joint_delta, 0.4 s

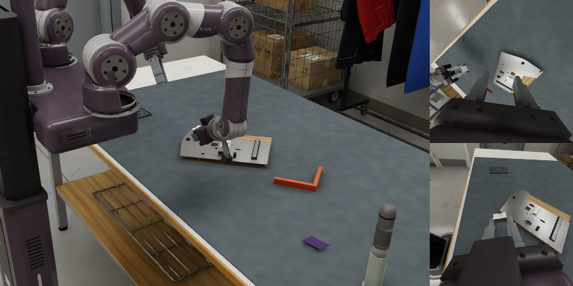R joints 14 57 27 99 -92 -60 -20, 393 -70 160, 13 86 -49, 97 -1 23, 24. L joints 19 18 47 86 43 45 -91, 419 194 247, 3 -50 -87, 61 70 -38, 52. Torso joints 815. Base. Camera -418 -1230 845, 53 71 -45, 81 -59 2

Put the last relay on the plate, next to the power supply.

R396656501363593216503494 L484480499547595545626499 B500500500
